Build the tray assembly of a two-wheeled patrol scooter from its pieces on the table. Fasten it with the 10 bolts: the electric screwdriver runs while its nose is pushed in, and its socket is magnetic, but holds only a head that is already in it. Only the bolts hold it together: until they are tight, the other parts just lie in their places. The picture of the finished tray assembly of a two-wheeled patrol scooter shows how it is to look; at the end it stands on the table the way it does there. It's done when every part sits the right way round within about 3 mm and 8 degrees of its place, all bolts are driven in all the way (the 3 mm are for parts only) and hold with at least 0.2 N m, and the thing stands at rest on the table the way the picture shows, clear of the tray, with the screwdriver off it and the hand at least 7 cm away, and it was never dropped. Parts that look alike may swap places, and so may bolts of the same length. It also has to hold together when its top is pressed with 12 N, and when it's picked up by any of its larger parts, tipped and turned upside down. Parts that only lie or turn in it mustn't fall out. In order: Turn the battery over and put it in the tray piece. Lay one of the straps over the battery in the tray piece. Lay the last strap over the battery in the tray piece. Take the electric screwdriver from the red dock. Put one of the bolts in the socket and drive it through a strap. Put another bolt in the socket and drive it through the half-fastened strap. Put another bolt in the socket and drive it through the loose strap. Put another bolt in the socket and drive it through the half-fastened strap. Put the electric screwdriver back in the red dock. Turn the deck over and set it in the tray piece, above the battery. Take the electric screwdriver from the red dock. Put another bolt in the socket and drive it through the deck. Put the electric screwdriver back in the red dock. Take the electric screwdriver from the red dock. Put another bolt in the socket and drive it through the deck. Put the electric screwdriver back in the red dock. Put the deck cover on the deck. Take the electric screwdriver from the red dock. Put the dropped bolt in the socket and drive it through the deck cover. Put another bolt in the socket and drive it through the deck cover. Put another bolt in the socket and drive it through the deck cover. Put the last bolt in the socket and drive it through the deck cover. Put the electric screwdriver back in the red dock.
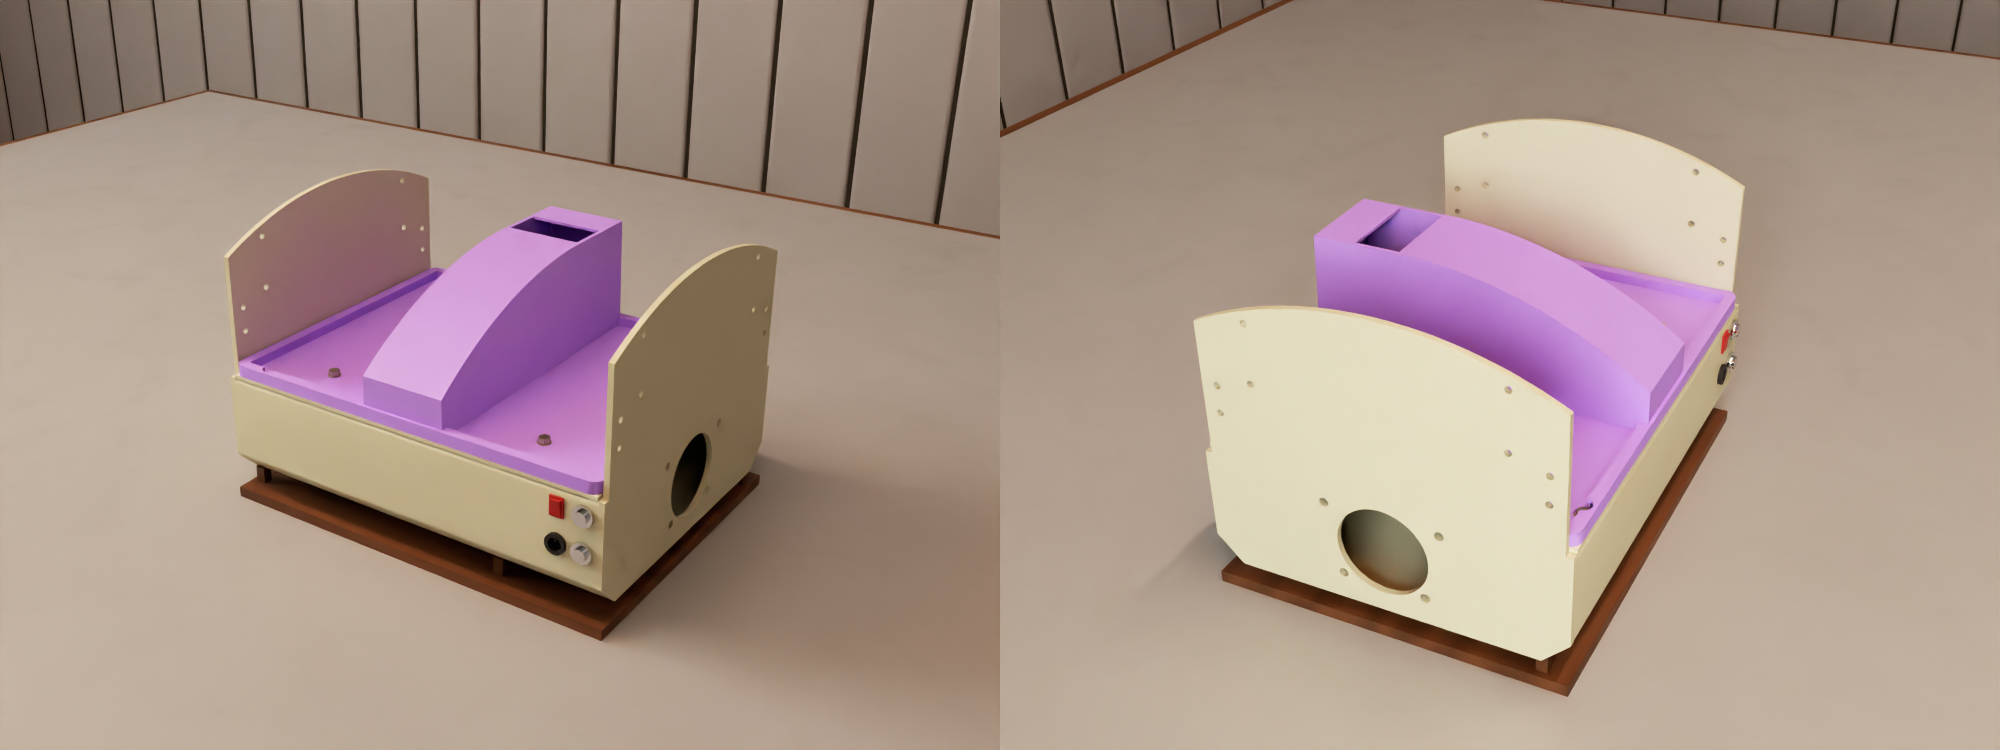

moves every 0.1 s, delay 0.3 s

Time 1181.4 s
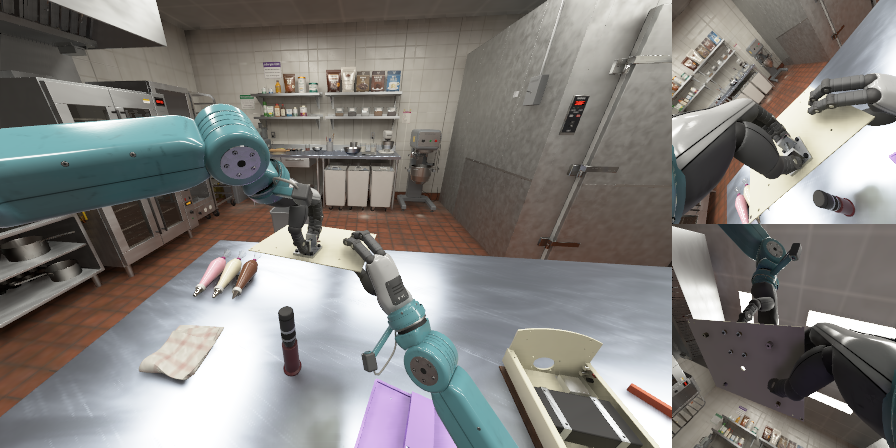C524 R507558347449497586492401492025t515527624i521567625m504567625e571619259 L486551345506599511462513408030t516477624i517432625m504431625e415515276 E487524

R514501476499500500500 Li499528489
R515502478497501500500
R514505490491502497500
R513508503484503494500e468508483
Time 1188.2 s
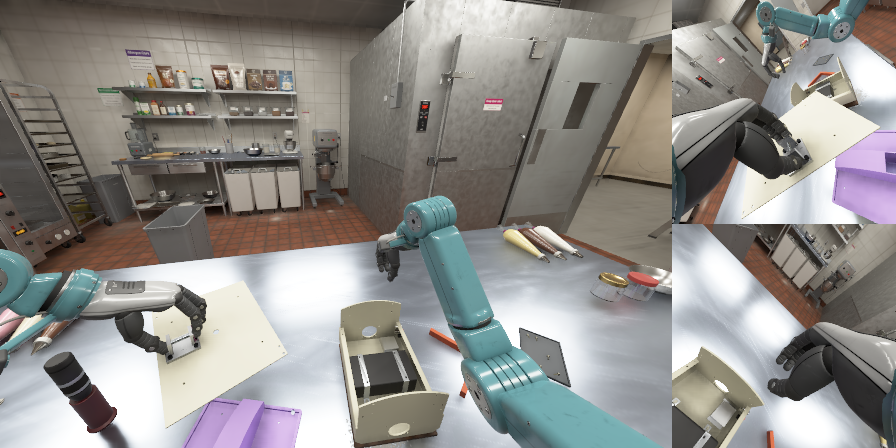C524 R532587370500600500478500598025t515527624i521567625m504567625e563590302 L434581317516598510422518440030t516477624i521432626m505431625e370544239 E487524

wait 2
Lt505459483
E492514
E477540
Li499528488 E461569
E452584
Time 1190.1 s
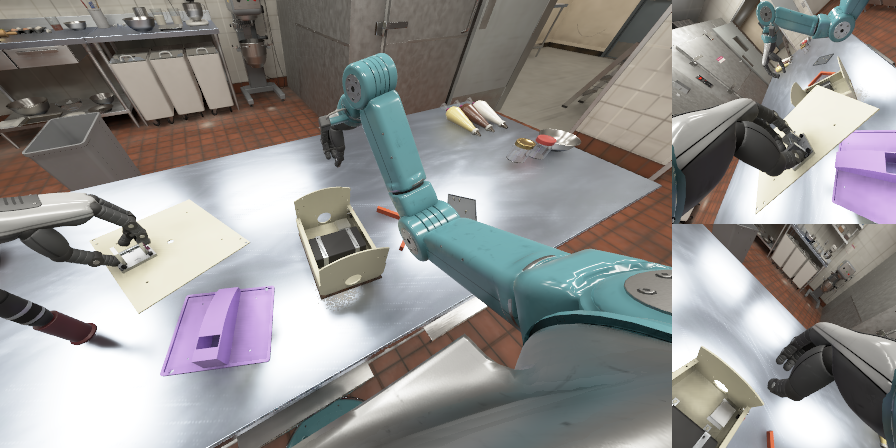C548 R498579377500600500456500590025t515527624i521567625m504567625e543581318 L415572303513598513438518424020t519471623i527427627m505445621e371535212 E473548

Li500537485m500497502
Lt506468487m500499501
Lt508468487
Lt506468487
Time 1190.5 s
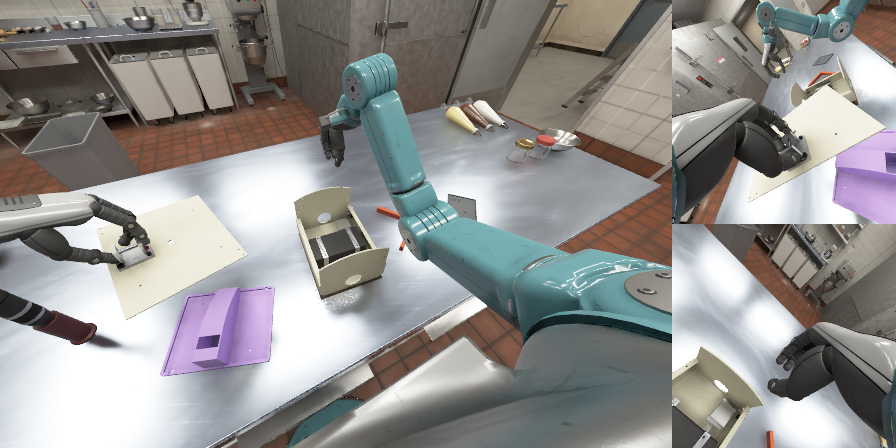C548 R498579377500600500456500590025t515527624i521567625m504567625e543581318 L415572303513598513438518424020t515471623i524427627m505446620e371535212 E473548

Lt503467486m500496502
Lt501467486
hold
Lt501468486
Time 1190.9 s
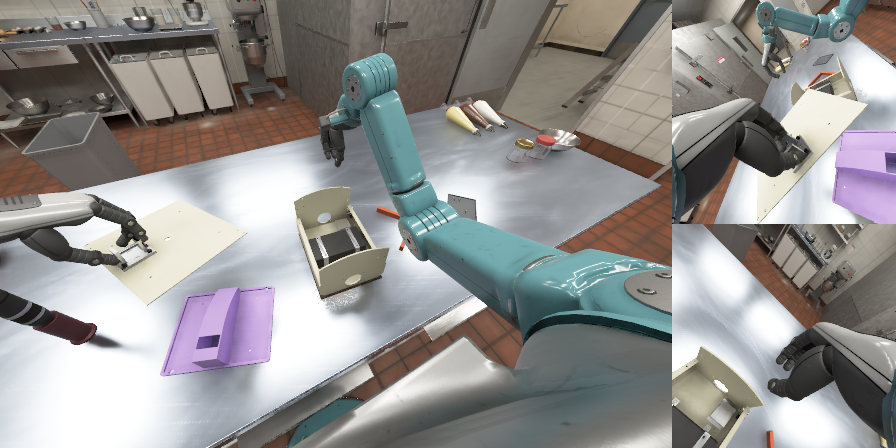C548 R498579377500600500456500590025t515527624i521567625m504567625e543581318 L415572303513598513438518424019t520472624i517427626m505449619e371535212 E473548

Lt501468487
hold
Lt501468487
hold
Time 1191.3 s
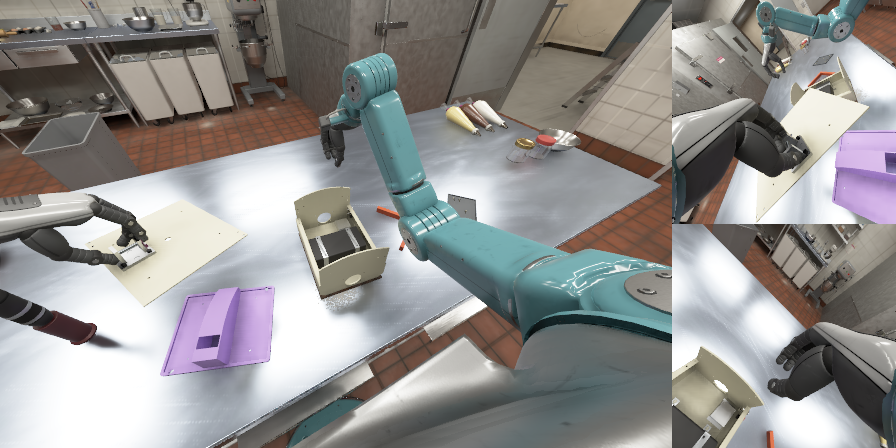C548 R498579377500600500456500590025t515527624i521567625m504567625e543581318 L415572303513598513438518424019t518472623i517426626m505448619e371535212 E473548

hold
Lt502468487
Li503537485
hold
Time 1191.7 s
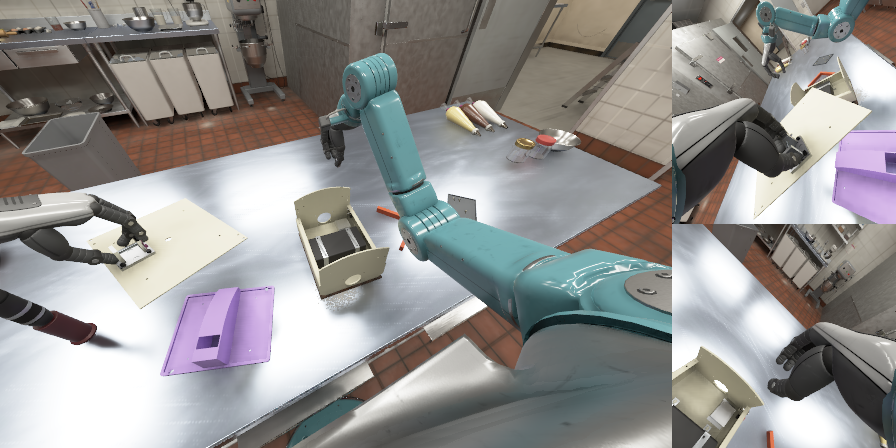C548 R498579377500600500456500590025t515527624i521567625m504567625e543581318 L415572303513598513438518424020t516472623i517427626m505448619e371535212 E473548

hold
hold
Lt511470488i495534485m500501500
Lt515470488i495534485
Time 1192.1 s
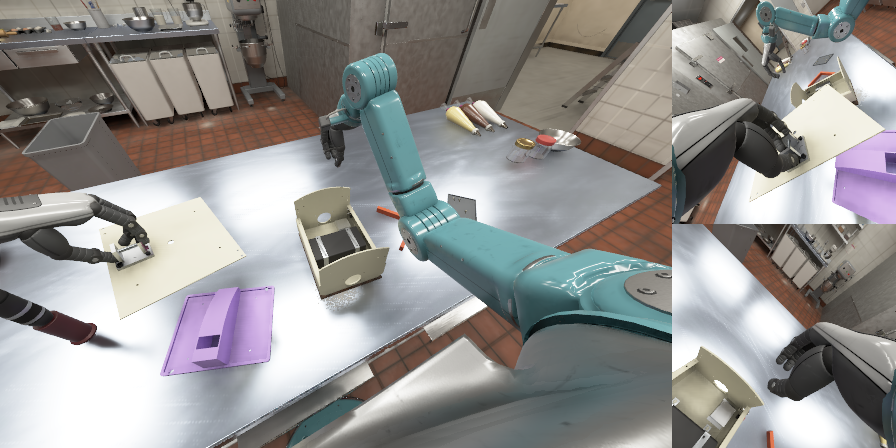C548 R498579377500600500456500590025t515527624i521567625m504567625e543581318 L415572303513598513438518424019t511471623i524428626m505446620e371535212 E473548

Lt516470488
hold
Lt516468487
Lt512467486m500497501
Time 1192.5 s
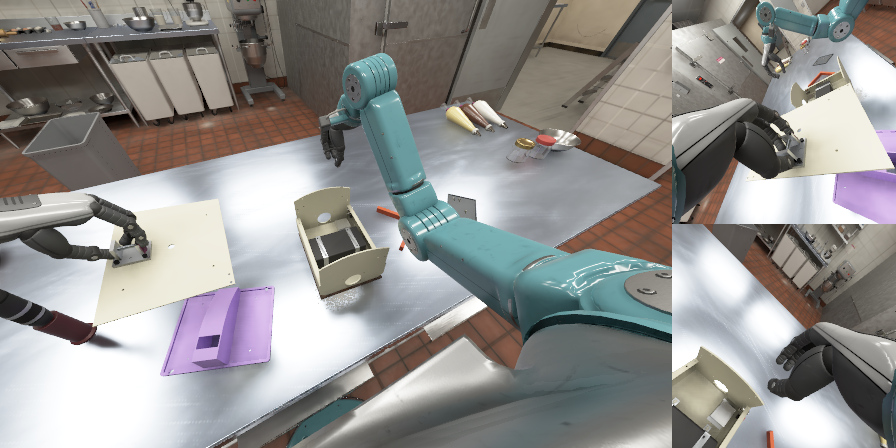C548 R498579377500600500456500590025t515527624i521567625m504567625e543581318 L415572303513598513438518424017t506470622i527430626m505445620e371535212 E473548

Lt508466486m500496502
hold
Lt504466486m500496502
hold
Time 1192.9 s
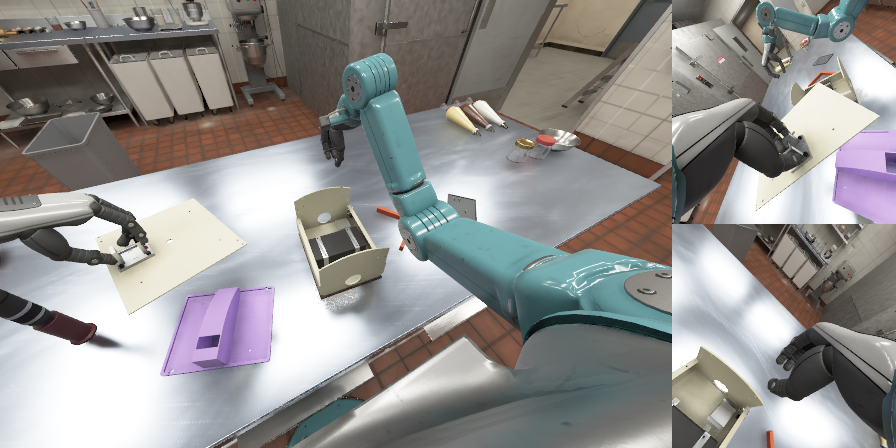C548 R498579377500600500456500590025t515527624i521567625m504567625e543581318 L415572303513598513438518424020t517473624i521428626m505448619e371535212 E473548

hold
hold
hold
hold
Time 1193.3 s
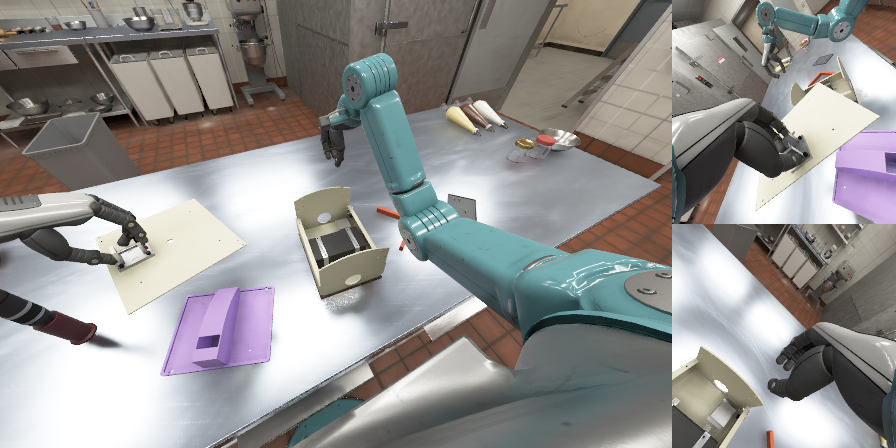C548 R498579377500600500456500590025t515527624i521567625m504567625e543581318 L415572303513598513438518424020t516473624i521428626m505447619e371535212 E473548

hold
hold
Li499536485m500496502
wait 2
Lt506467487i496535485m500501500
Lm500502499
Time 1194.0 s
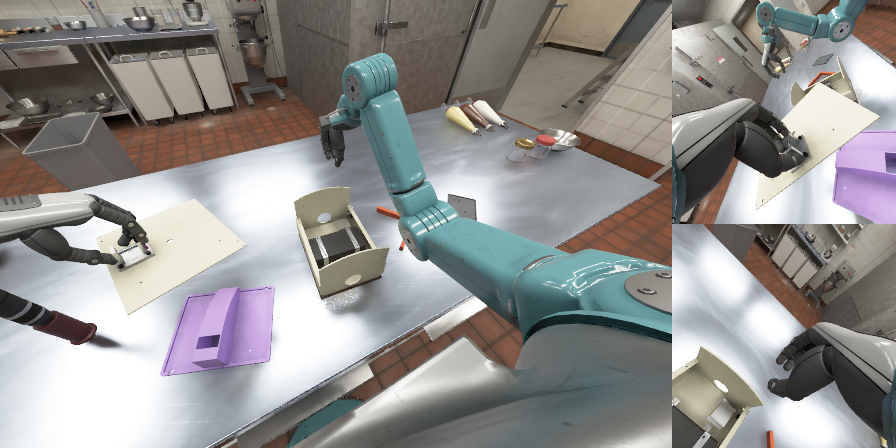C548 R498579377500600500456500590025t515527624i521567625m504567625e543581318 L415572303513598513438518424020t516473624i522428626m505447619e371535212 E473548

Lt510468487
L501498500t510467487
L508500504501502499500m500499501
L519502509501504499500
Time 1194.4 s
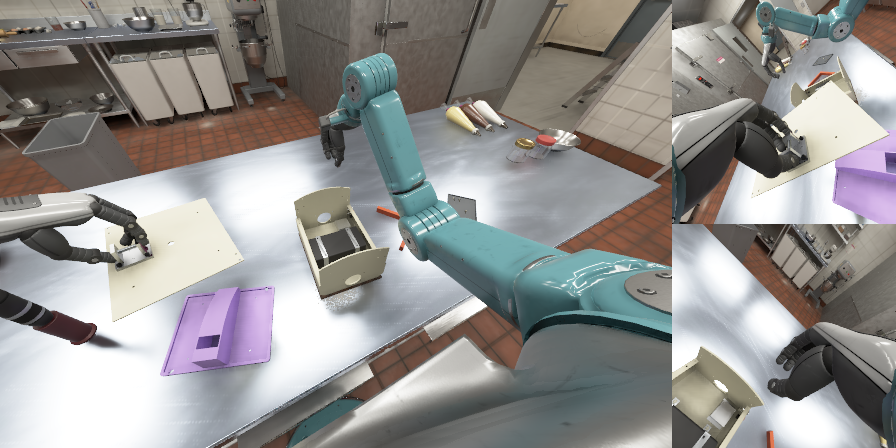C548 R498579377500600500456500590025t515527624i521567625m504567625e543581318 L415572303513598513438518424020t513472623i524428626m505445620e371535212 E473548

L530503516500506499500
L538503521500507499500i497536484
L542504524501508499500e512499541
L544506525501509499500
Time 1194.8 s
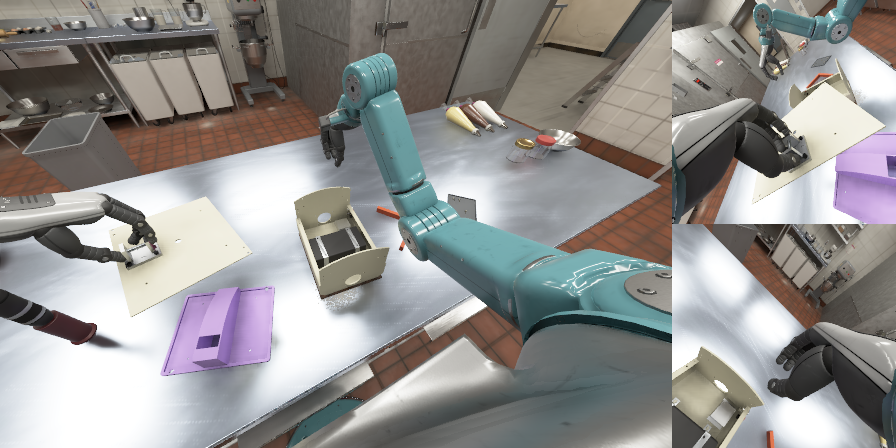C548 R498579377500600500456500590025t515527624i521567625m504567625e543581319 L419573305513598513436519425020t515473624i523428626m505446620e371535215 E473548

L543507524501509499500
L542508522501509499500t509466486
L542506522502509499500e523503538
L544505523502509499500t508467487i497535485
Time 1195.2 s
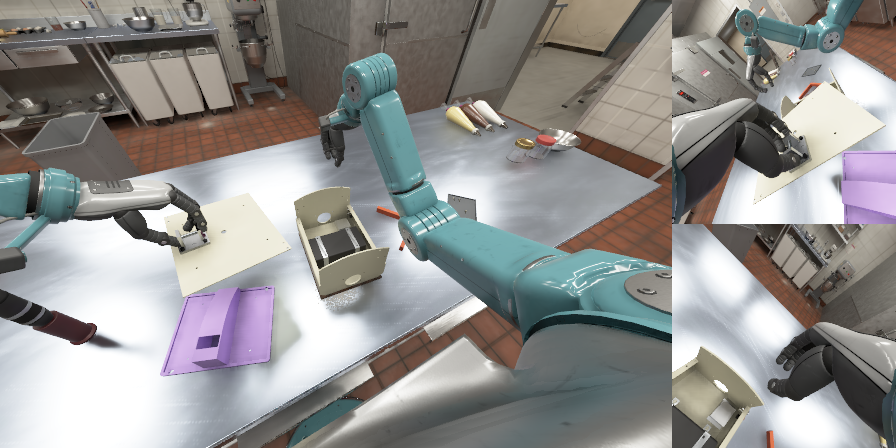C548 R498579377500600500456500590025t515527624i521567625m504567625e543581318 L436576315515598511427518434021t515473624i523428626m505446621e376535232 E473548

L544505524501509499500
L544507524501509499500
L544506524501508499500
L544504524501508499500e541505533
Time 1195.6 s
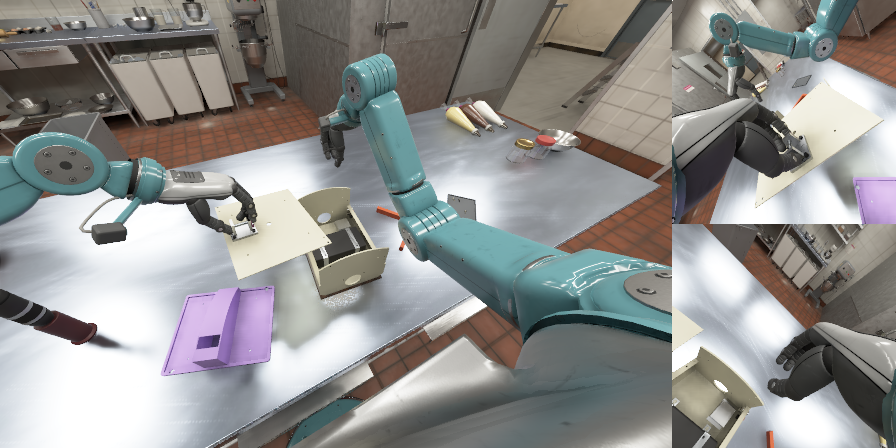C548 R498579377500600501456500590025t515527624i521567625m504567625e543581318 L454580325516598509419518444021t517473624i523428626m505445621e386538250 E473548

L542504523501508499500
L539504522501508499500
L529506516501506499500
L519507510501504499500
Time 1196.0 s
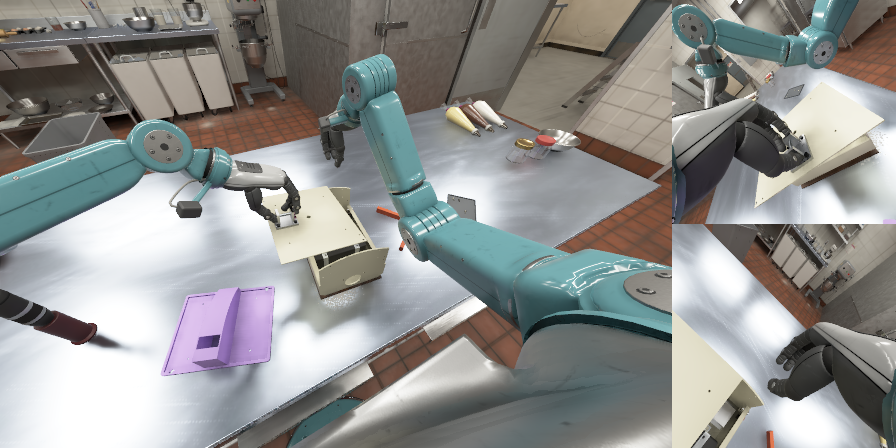C548 R498579377500600500456500590025t515527624i521567625m504567625e543581318 L473584335517598506412518455021t518473624i524429626m505445621e403541265 E473548

L508504505
L502500501
hold
hold
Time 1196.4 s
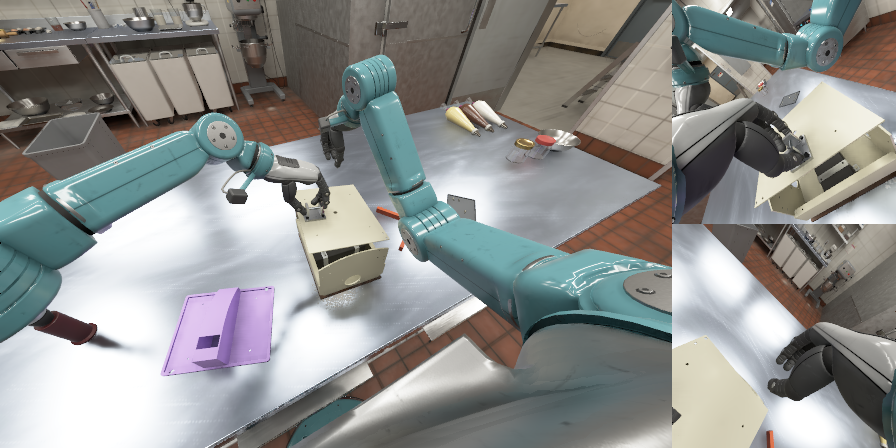C548 R498579377500600500456500590025t515527624i521567625m504567625e543581318 L486587342517598505409518463021t518473624i524428626m505445621e418545273 E473548

hold
hold
hold
hold
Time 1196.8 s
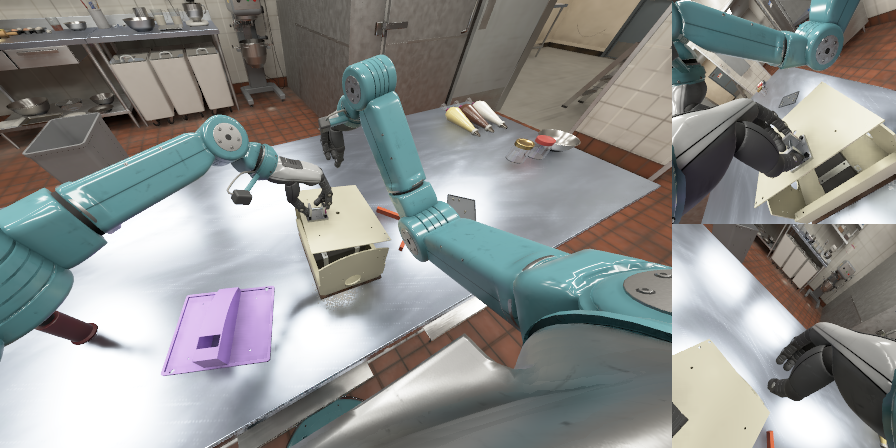C548 R498579377500600500456500590025t515527624i521567625m504567625e543581318 L487588343517598505408518464021t518473624i524429626m505445621e419545273 E473548

hold
hold
hold
hold
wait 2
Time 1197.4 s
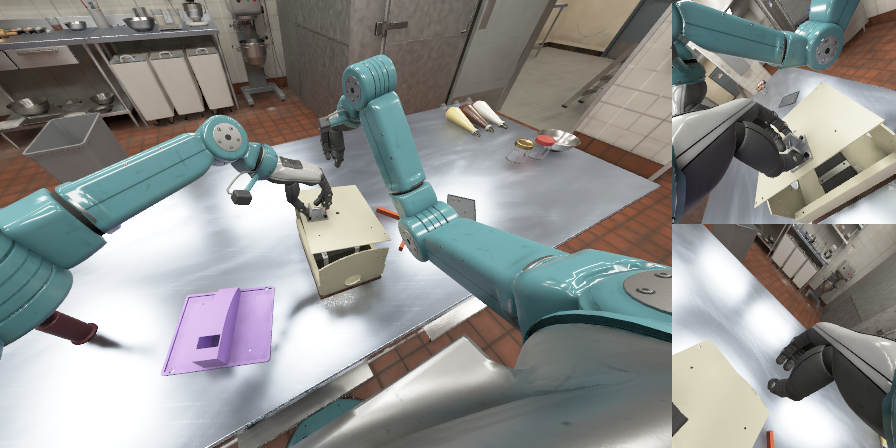C548 R498579377500600500456500590025t515527624i521567625m504567625e543581318 L487588343517598505408518464021t518473624i524429626m505445621e419545273 E473548

hold
Li496535484
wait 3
Li495535484
hold
Lt507466486m500500499
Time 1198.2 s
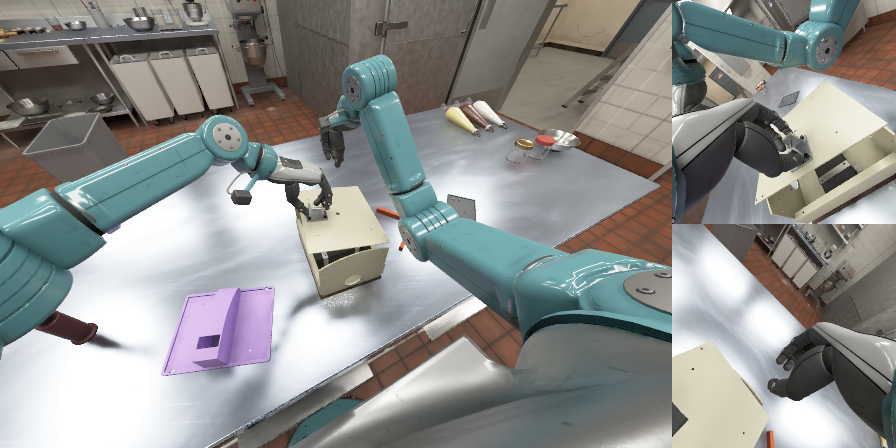C548 R498579377500600500456500590025t515527624i521567625m504567625e543581318 L487588343517598505408518464021t517474624i525429626m505445621e419545273 E473548

hold
Li498535485
Lt505466487
Lm500500501
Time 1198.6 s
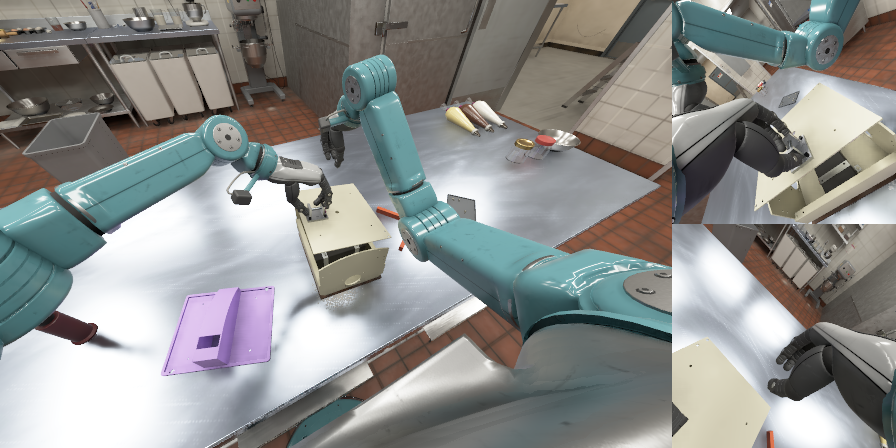C548 R498579377500600500456500590025t515527624i521567625m504567625e543581318 L487588343517598505408518464021t518474624i522429626m505445620e419545273 E473548

Lt503466486
hold
Lt500466486m500498501
hold
